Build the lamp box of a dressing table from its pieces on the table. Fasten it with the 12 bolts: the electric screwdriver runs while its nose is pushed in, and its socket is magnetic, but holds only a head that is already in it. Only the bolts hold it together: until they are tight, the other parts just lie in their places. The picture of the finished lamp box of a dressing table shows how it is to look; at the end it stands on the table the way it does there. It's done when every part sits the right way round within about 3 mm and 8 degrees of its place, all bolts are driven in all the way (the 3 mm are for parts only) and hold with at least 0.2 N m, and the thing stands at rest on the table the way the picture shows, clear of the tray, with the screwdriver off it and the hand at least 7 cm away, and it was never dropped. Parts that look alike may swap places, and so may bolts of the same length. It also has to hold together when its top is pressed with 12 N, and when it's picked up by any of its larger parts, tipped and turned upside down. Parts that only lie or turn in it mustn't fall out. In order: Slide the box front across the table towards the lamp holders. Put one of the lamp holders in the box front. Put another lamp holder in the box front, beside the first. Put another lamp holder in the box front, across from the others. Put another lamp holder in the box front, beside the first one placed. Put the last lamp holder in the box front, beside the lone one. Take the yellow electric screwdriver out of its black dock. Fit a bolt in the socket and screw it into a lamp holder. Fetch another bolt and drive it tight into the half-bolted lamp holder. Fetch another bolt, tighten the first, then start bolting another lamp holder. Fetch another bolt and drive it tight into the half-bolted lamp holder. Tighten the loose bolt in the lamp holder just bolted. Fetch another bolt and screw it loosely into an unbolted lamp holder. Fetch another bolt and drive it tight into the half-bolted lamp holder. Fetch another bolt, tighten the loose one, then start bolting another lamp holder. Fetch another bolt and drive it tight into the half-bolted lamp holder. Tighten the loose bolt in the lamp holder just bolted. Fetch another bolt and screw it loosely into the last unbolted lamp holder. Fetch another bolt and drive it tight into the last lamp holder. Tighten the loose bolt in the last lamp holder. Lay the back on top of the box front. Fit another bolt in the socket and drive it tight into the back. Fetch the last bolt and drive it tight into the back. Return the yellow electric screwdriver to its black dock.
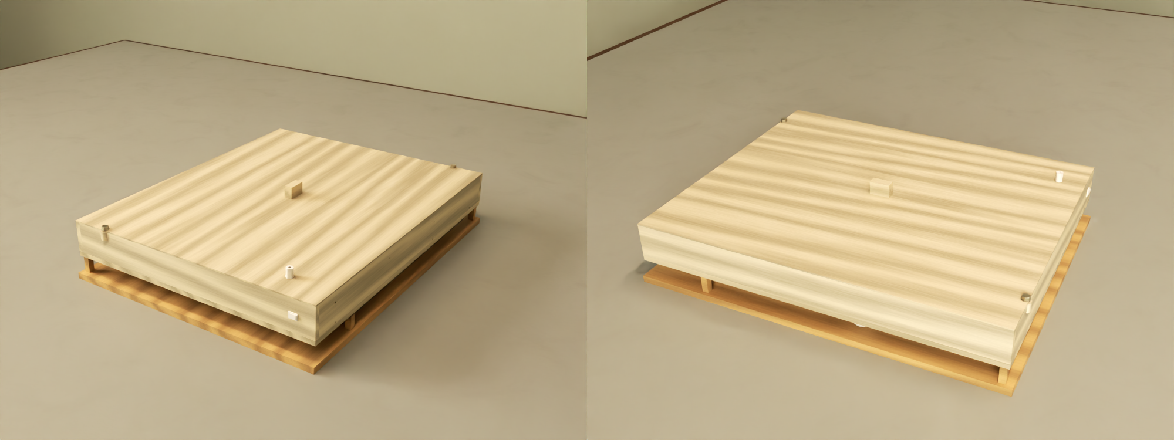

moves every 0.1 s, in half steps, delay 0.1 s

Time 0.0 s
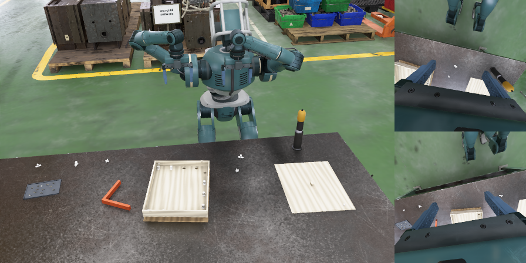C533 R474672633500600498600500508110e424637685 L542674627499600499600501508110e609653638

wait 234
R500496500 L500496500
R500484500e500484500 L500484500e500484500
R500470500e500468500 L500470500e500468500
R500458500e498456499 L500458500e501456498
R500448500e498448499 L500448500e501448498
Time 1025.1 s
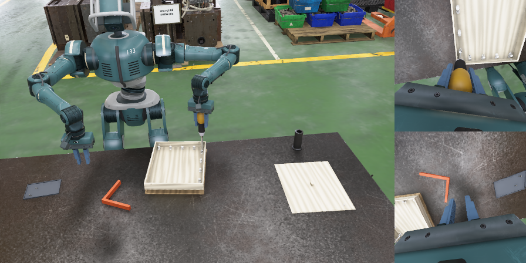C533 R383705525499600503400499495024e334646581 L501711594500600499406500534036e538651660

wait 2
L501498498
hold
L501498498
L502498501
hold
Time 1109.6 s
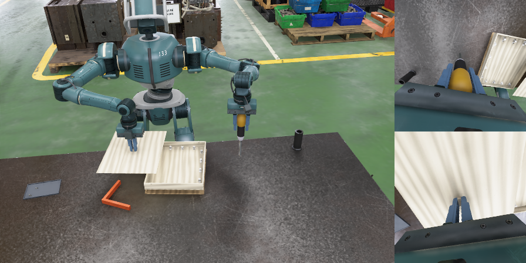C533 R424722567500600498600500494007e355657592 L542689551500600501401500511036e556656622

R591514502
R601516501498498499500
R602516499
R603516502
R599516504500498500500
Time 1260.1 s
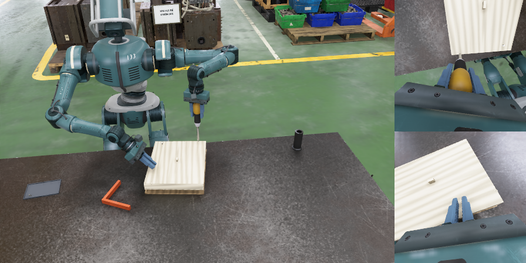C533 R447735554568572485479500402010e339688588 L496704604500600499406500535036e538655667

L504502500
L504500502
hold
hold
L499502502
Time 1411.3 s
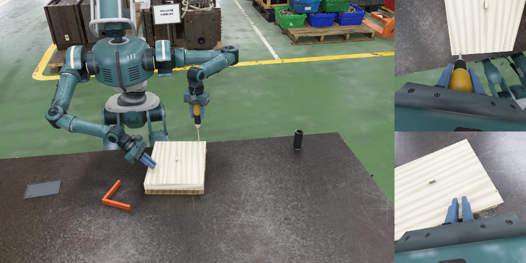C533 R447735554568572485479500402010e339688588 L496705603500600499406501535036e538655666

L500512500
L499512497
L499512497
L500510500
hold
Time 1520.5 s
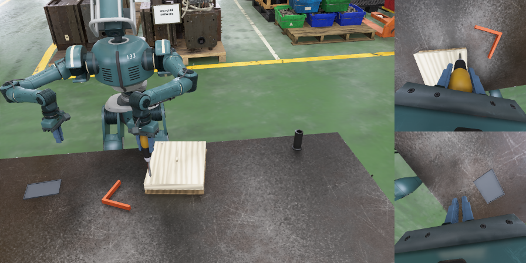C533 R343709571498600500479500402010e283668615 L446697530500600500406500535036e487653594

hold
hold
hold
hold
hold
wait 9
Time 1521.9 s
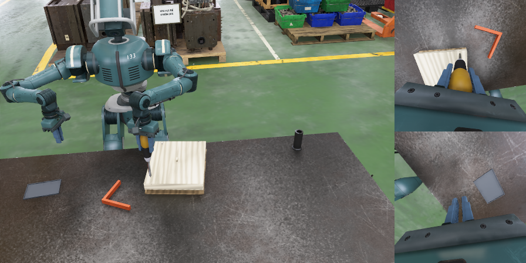C533 R343709571498600500479500402010e283668615 L446697530500600500406500535036e487653594

hold
hold
hold
hold
hold
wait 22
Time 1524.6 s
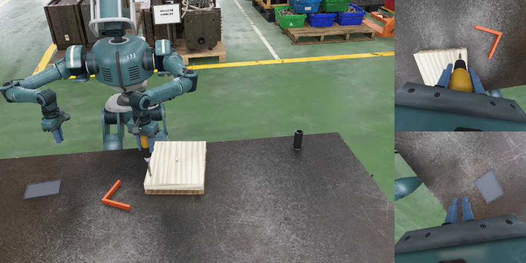C533 R343709571498600500479500402010e283668615 L446697530500600500406500535036e487653594

hold
hold
hold
hold
hold
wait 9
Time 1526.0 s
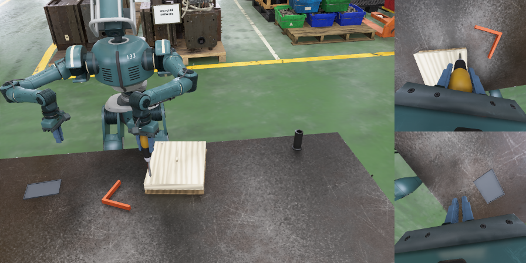C533 R343709571498600500479500402010e283668615 L446697530500600500406500535036e487653594

hold
hold
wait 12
L500502500
L498506499
L499510497
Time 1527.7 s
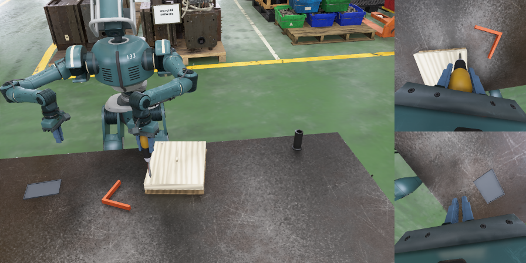C533 R343709571498600500479500402010e283668615 L446697530500600500406500534036e487653594

L499510497
L502508496
L500506496
L499508497
L500508500
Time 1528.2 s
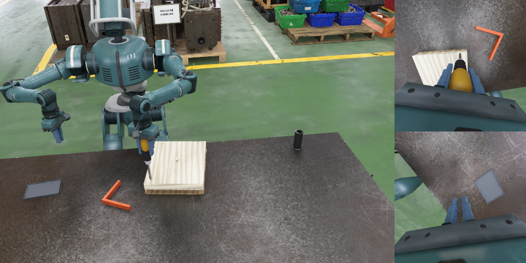C533 R343709571498600500479500402010e283668615 L446700529500600500406500535036e486654593

L502508501
R500500500 L499508502
L499508502
L499508502
L500506500
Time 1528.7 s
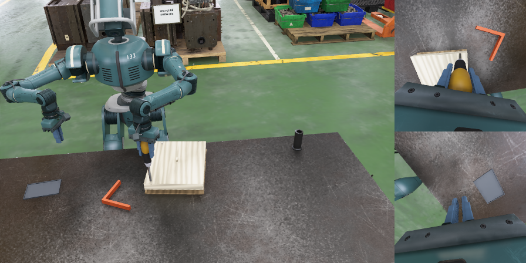C533 R343709571498600500479500402010e283668615 L446703530500600499406500535036e486656593

L499502497
L501498498
L502498501
L504498502
L501498503
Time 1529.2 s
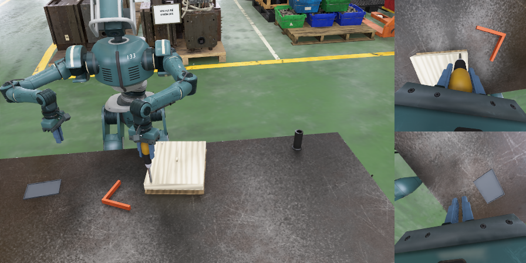C533 R343709571498600500479500402010e283668615 L446704529500600500406500535036e486656593

L498498504
hold
L497498501
L496498500
L496498498
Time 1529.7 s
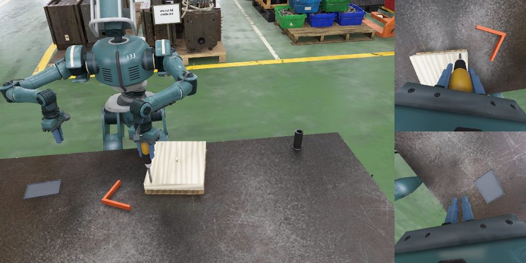C533 R343709571498600500479500402010e283668615 L446704530500600500406500534036e486657594

hold
L503498499
L503500499
L503500499
L502498501
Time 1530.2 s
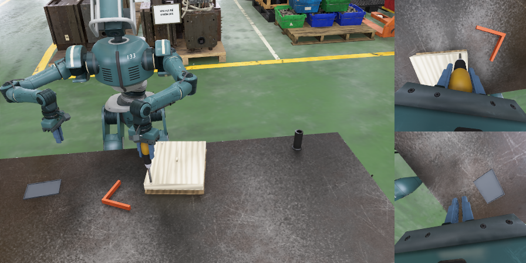C533 R343709571498600500479500402010e283668615 L446704529500600500406500535036e486657593

L501498503
L500498504
hold
L499498502501500498500
L498498499
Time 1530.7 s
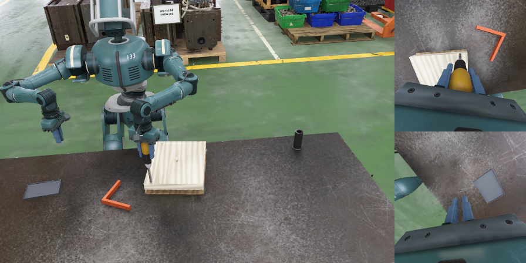C533 R343709571498600500479500402010e283668615 L446704530500600499406500534036e487657594

L499498497
L501500498
hold
L502498501
L501498503
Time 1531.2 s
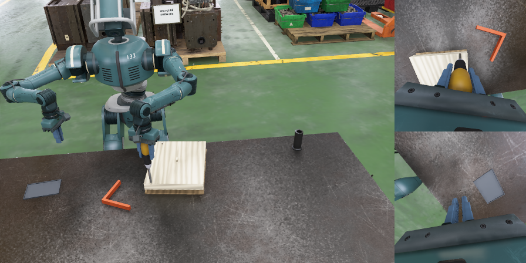C533 R343709571498600500479500402010e283668615 L446704529500600500406500535036e486657593

hold
L501502503
L501504503
L502504501
hold
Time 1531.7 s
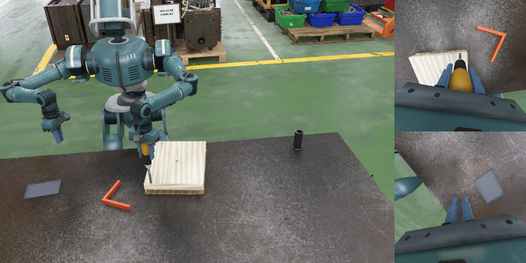C533 R343709571498600500479500402010e283668615 L446705530500600499406500534036e487657594

hold
hold
hold
hold
hold
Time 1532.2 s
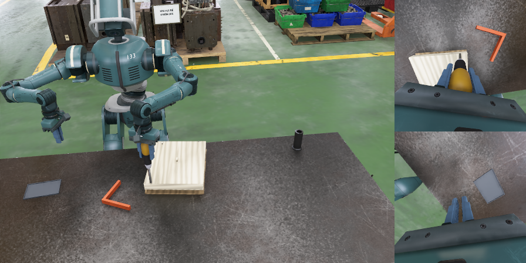C533 R343709571498600500479500402010e283668615 L446705530500600499406500534036e487657594

hold
hold
hold
hold
hold
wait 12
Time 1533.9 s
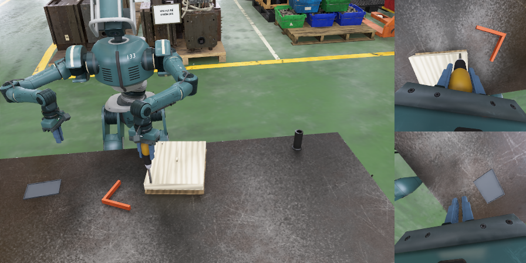C533 R343709571498600500479500402010e283668615 L446705530500600499406500534036e487657594

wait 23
L502504501
L500508500
L500510500
L500512500
L502512501
hold
L502510501
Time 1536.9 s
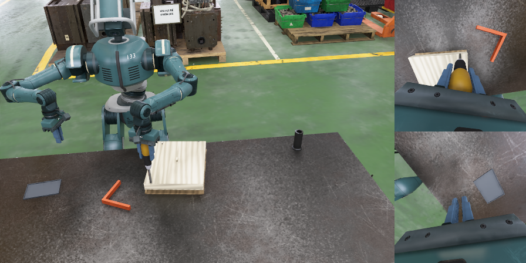C533 R343709571498600500479500402010e283668615 L446706530500600499406500534036e487658594

hold
hold
hold
L502508501
L502504501
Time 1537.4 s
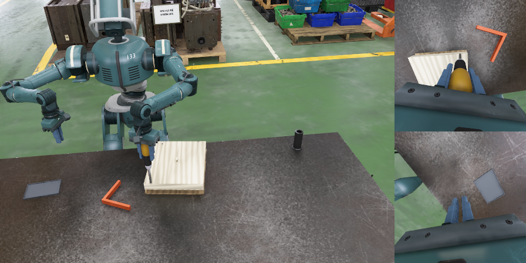C533 R343709571498600500479500402010e283668615 L446706530500600499406500534036e487658594

L502502501
L502500501
L500500500
hold
hold
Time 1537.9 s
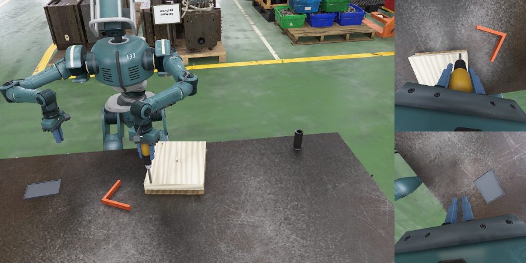C533 R343709571498600500479500402010e283668615 L446705530500600499406500534036e487657594

hold
hold
L502502501
hold
hold
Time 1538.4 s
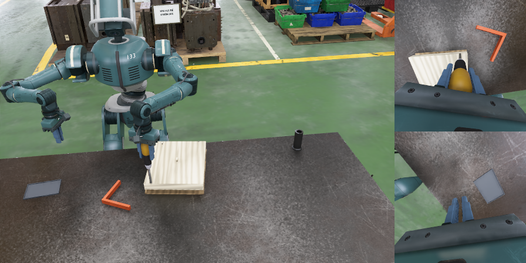C533 R343709571498600500479500402010e283668615 L446705530500600499406500534036e487657594

hold
hold
hold
hold
hold
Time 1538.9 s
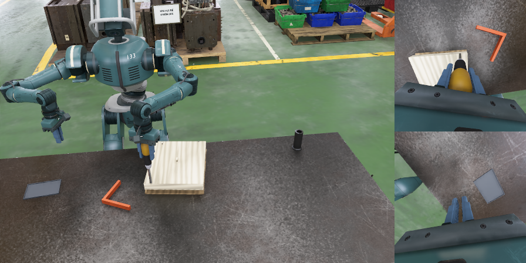C533 R343709571498600500479500402010e283668615 L446705530500600499406500534036e487657594

hold
hold
L500504500
L500506500
L500508500
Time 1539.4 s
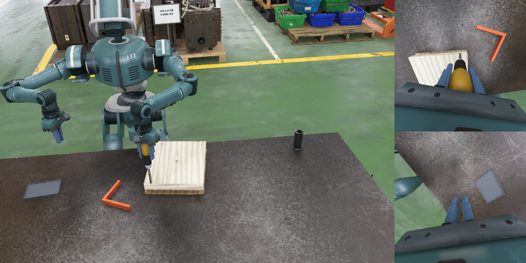C533 R343709571498600500479500402010e283668615 L446705530500600499406500534036e487657594

L501510498
L501512498
L500512500
hold
hold
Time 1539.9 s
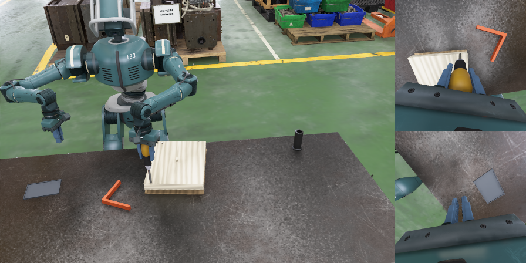C533 R343709571498600500479500402010e283668615 L446706530500600499406500534036e486658594

hold
hold
hold
hold
hold
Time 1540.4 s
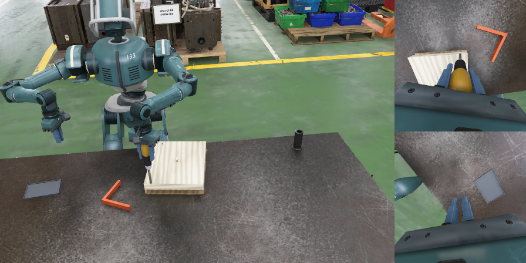C533 R343709571498600500479500402010e283668615 L446706530500600499406500534036e486658594

hold
hold
hold
hold
hold
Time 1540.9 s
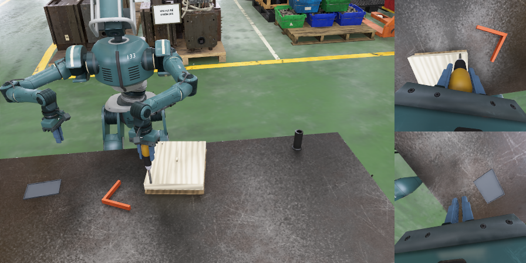C533 R343709571498600500479500402010e283668615 L446706530500600499406500534036e486658594

hold
hold
hold
hold
hold
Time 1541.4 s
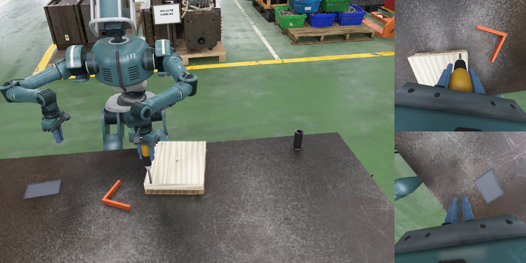C533 R343709571498600500479500402010e283668615 L446706530500600499406500534036e486658594

hold
hold
hold
hold
hold
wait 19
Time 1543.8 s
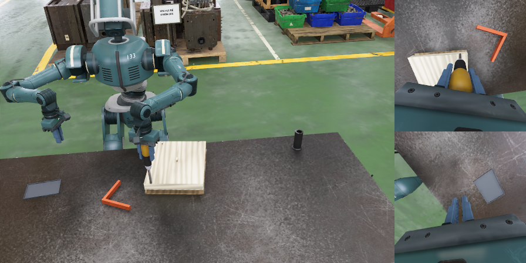C533 R343709571498600500479500402010e283668615 L446706530500600499406500534036e486658594

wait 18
L500504500501498498500
L502500501501496498500
L502498501501494498500
L502496501500494500500
L500494500
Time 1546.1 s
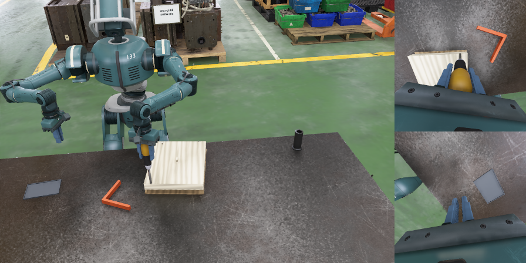C533 R343709571498600500479500402010e283668615 L446706530500600499405501531036e486658594

L500490500501498498500
hold
hold
hold
hold
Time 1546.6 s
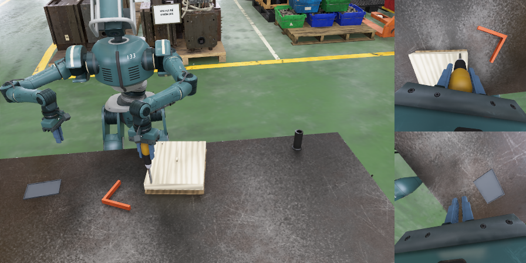C533 R343709571498600500479500402010e283668615 L446705530501600500405501530036e486657593

hold
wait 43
L499488502
L499476502
L505460503
L515450506
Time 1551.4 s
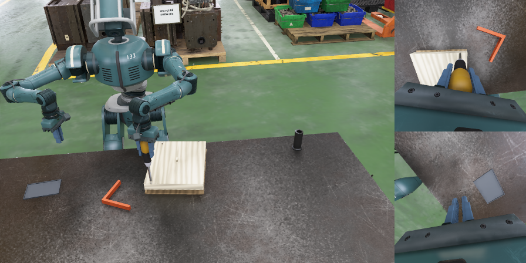C533 R343709571498600500479500402010e283668615 L446702530501600499405501530036e486656593

L538452518
L560464531
L577478542
L585488549501502503500
L591496550
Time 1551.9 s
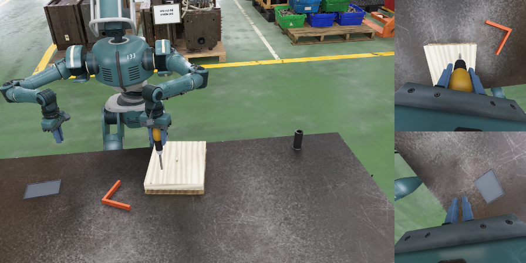C533 R343709571498600500479500402010e283668615 L460692538501600499405501530036e498652599

L598498546
L596496545
L591494550501502498500
L589494551
L590492549
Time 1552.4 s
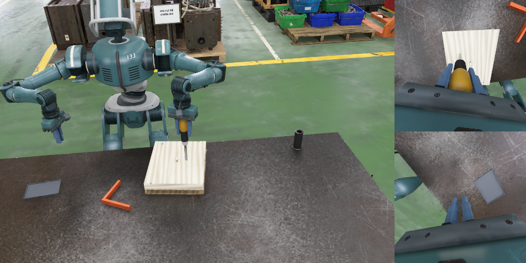C533 R343709571498600500479500402010e283668615 L486691551501600499405501532036e518653615

L591492550
L589494551
L590496549
L591494547
L591492547500502500500
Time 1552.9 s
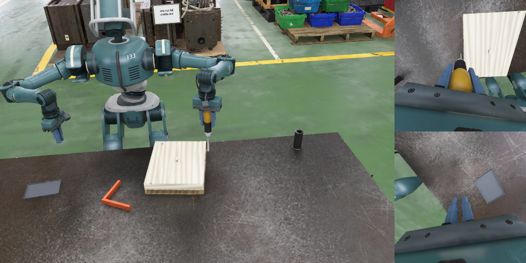C533 R343709571498600500479500402010e283668615 L511690564500600499405501532036e530654633

L590492549
L593490551
L594488553
L595490552
L594492549
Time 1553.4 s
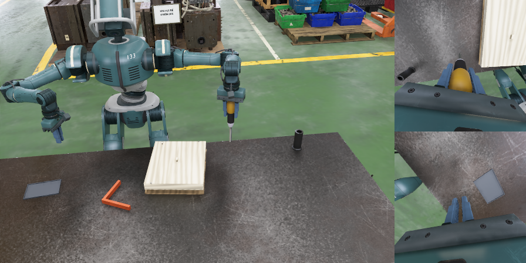C533 R343709571498600500479500402010e283668615 L536688578500600499406500533036e536654650

L594494549501502498500
L592496548
L592494548
L593492546500500500500
L590492544
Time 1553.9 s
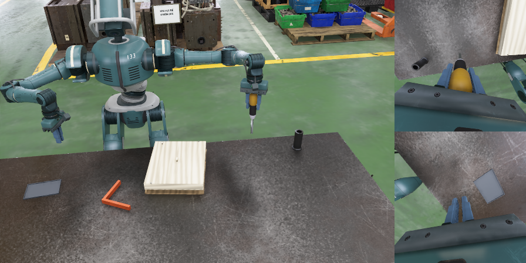C533 R343709571498600500479500402010e283668615 L561687591500600499406501534036e538654661

L586492542
L586492542
L586492542501502498500
L570494534
L547496522
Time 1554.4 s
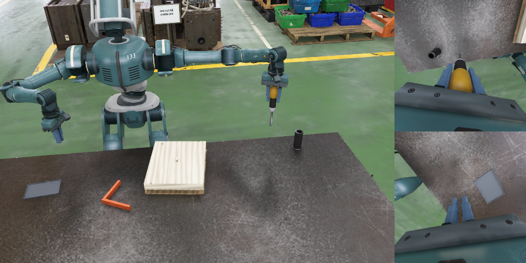C533 R343709571498600500479500402010e283668615 L585686604500600499406500534036e537653660

L524496510
hold
hold
hold
hold
hold
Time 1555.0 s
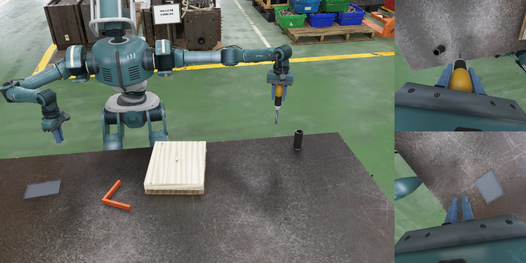C533 R343709571498600500479500402010e283668615 L590686606501600499406501535036e537652657

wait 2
B500501500
B500505500
B500512500
L502500501 B500519501
L502502501499500502500 B500525501
B500530501
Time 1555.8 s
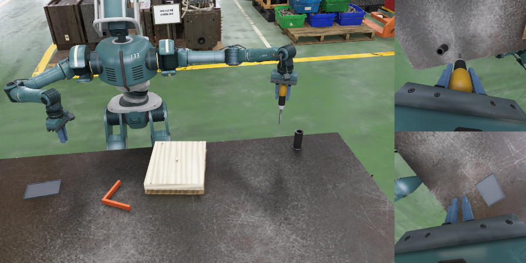C533 R349709571498600500480500402010e288668615 L596685606501600499406501534036e542652657

L500498500 B500533501
B499533501
B499531501
B500528501
B500524501
